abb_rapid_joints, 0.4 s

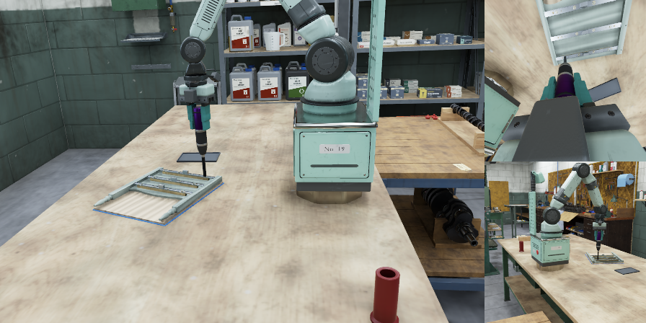R joints 16 28 15 125 -15 29 -59, 383 -46 954, -1 0 -100, 94 -35 -1, 34. Camera 81 1213 1284, 13 -93 -33, -99 -12 -5
MoveAbsJ [15.5,28.3,15.4,125.0,-14.9,28.8,-58.5], vmax, fine, tool0;
g_MoveTo 34.0;

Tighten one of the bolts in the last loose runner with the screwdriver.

MoveAbsJ [15.1,28.6,15.0,125.4,-15.4,27.6,-58.0], vmax, fine, tool0;
g_MoveTo 0.2;
